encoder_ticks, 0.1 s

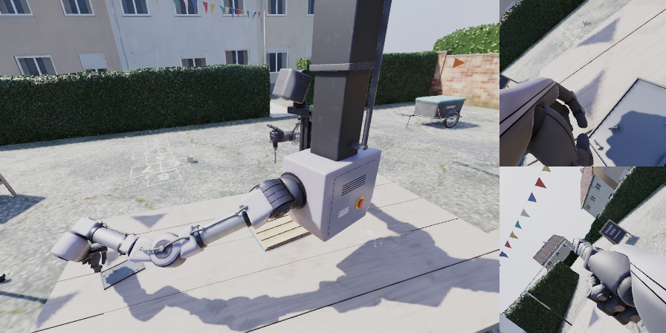R joints 41 31 97 110 -69 47, 570 -195 350, -30 95 5, 95 29 7, 0, tips 65 96 80, 21 35 64, 5 31 58, -11 29 54, -27 37 67. L joints 33 64 49 78 -75 -51, 448 745 47, 0 0 -100, -98 22 0, 0, tips 15 -35 108, 22 -57 110, 5 -43 74, -11 -40 66, -27 -38 60. Torso joints 288. Base. Camera -426 608 734, 76 -50 -41, -56 -82 -5
2514,2406,3157,3295,1261,2586,0,65,96,80,21,35,64,5,31,58,-11,29,54,-27,37,67,2423,2775,2600,2938,1189,1465,0,15,-35,108,22,-57,110,5,-43,74,-11,-40,66,-27,-38,60,288,0,0,2048

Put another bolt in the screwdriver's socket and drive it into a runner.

2516,2407,3156,3293,1259,2586,0,64,96,80,21,37,61,5,36,56,-11,30,52,-27,38,65,2406,2778,2613,2948,1197,1474,0,15,-38,108,22,-54,110,5,-43,74,-11,-40,66,-27,-38,60,288,0,0,2048
